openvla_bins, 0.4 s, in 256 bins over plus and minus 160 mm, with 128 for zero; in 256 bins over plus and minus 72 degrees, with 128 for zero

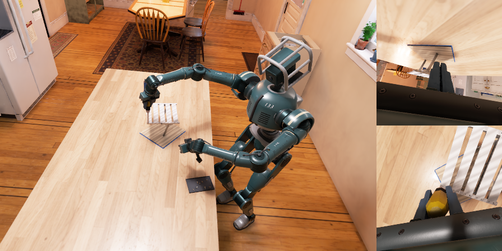R -249 -120 1529, -26 56 78, 80 -33 51, 28. L -31 121 1461, -41 6 91, -88 25 -41, 2. Base. Camera 1180, 9 -76 -64

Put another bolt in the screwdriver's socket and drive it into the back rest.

128 128 128 128 128 128 34 128 128 128 128 128 128 0 128 128 128
